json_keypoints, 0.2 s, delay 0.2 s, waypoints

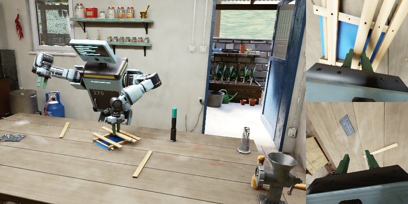R 458 -328 328, 42 0 -91, -91 0 -42, 48. L 511 269 61, 0 0 -100, -88 48 0, 24. Base. Camera 1918 852 691, -94 -22 -26, -24 97 3
{"right": {"points": [406.6, -328.5, 436.3, 488.3, -328.4, 342.1, 426.7, -328.5, 313.2]}, "left": {"points": [511.4, 268.9, 180.9, 491.6, 279.1, 60.9, 530.4, 258.0, 60.8]}, "base": [0.0, 0.0, 0.000]}

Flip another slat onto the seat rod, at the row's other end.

{"right": {"points": [406.2, -328.1, 436.3, 488.0, -328.0, 342.1, 426.3, -328.0, 313.2]}, "left": {"points": [511.4, 268.8, 175.0, 502.2, 273.3, 55.0, 519.7, 263.8, 55.0]}, "base": [0.0, -0.1, 0.000]}
